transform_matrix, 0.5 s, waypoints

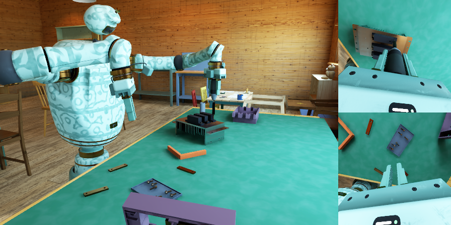R 452 -289 252, 16 7 -99, 42 -91 0, 14. L 567 309 248, 0 1 -100, 89 -46 0, 37. Base. Camera 880 -937 445, -40 88 -23, 91 41 -1
right matrix: 0.892 0.424 0.156 0.452 0.417 -0.906 0.073 -0.289 0.172 0.000 -0.985 0.252; gripper: 0.014
left matrix: 0.456 0.890 0.000 0.567 0.890 -0.456 0.005 0.309 0.005 -0.003 -1.000 0.248; gripper: 0.037
base: 0.000 0.000 0.000

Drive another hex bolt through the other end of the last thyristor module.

left matrix: 0.455 0.890 0.000 0.567 0.890 -0.455 0.003 0.308 0.003 -0.001 -1.000 0.236; gripper: 0.027
